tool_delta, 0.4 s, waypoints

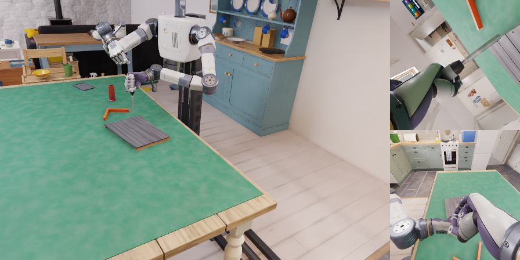R -329 407 1512, 57 81 13, 20 2 -98, 5, tips 18 33 106, 18 61 108, 6 43 74, -10 40 66, -21 39 60. L -323 522 1432, -12 11 -99, 99 -11 -13, 0, tips 35 -64 103, 20 -38 68, 5 -37 67, -9 -33 62, -22 -32 59. Base. Camera 733, 3 46 89, 100 -6 0

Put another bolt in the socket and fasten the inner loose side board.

R501500500500500500501t500500500i500500500m500500500r500500499l500500499 L499500500499500500500t499498499i501492488m499492490r499491494l500491489 B473432572
